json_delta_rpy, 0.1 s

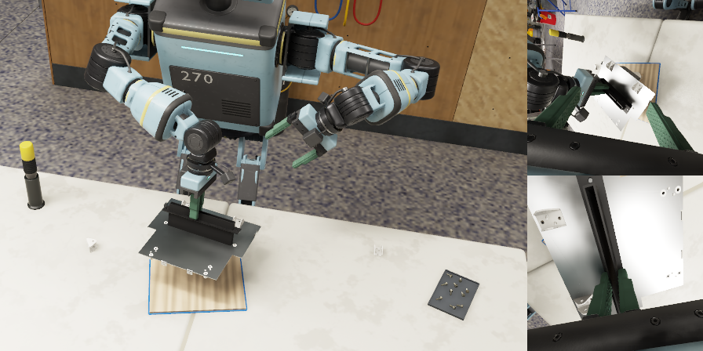R 540 53 184, 16 -3 -99, 97 -20 16, 11. L 449 246 350, 0 -71 -71, 0 71 -71, 92. Base. Camera 1799 350 1291, -79 -9 -60, -16 98 7

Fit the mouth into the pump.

{"right": {"position": {"x": 1.2, "y": 0.1, "z": -1.9}, "rotation": {"roll": 0.2, "pitch": 0.7, "yaw": 0.5}, "grip": 0.00}}
